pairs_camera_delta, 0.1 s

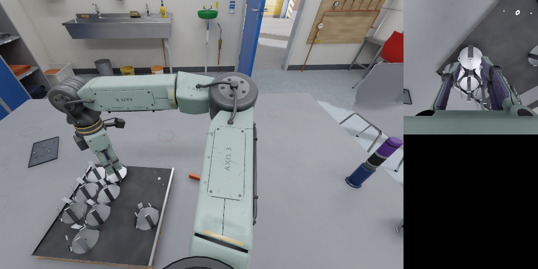R -296 91 571, 0 74 67, 65 51 -56, 43. Base. Camera 553, 0 -74 -67

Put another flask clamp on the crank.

position x=+1 y=+4 z=+3 rotation rx=+0.0 ry=+0.8 rz=+1.1 grip=-6 | base forward=+0 left=+0 turn_left=+0.0
